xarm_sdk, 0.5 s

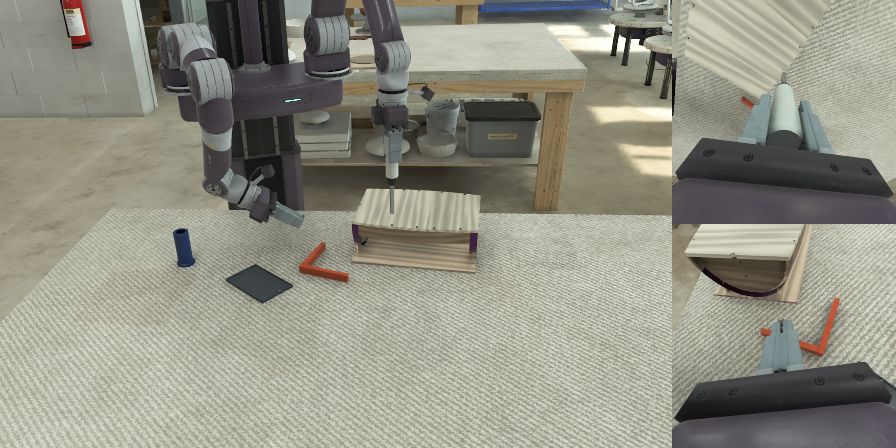R 328 33 116, 16 81 -56, 99 -16 5, 2. L 426 254 304, 0 0 -100, 100 -4 0, 34. Base. Camera 1728 -164 841, -87 18 -46, 23 97 -4
right.set_servo_cartesian([328.5, 33.3, 115.7, 174.6, -55.9, 85.1])
right.set_gripper_position(16)
left.set_servo_cartesian([426.1, 253.8, 303.8, -179.7, 0.2, 87.5])
left.set_gripper_position(310)
base.move(0.0, 0.0, 0.0)

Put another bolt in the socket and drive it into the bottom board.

right.set_servo_cartesian([323.9, 37.5, 117.1, 179.8, -58.5, 80.2])
right.set_gripper_position(27)
left.set_servo_cartesian([426.0, 253.9, 304.6, -179.7, 0.2, 87.5])
left.set_gripper_position(215)
